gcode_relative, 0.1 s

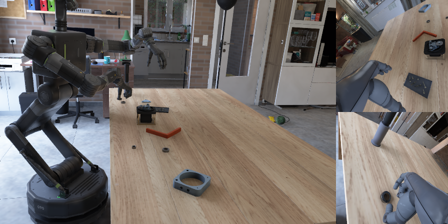R 278 270 24, 0 0 -100, 26 97 0, 25, tips 17 19 106, 17 75 108, 7 43 74, -10 40 66, -21 39 60. L 489 285 275, 0 -1 -100, -94 34 0, 96, tips 15 12 123, 21 -106 124, 4 -106 125, -13 -107 122, -28 -104 102. Base. Camera 1132 -1343 536, -30 90 -31, 94 33 5

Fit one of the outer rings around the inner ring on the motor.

T1 G91 G1 X-0.7 Y0.6 Z-1.7 A0.0 B0.0 C0.0 S24.7
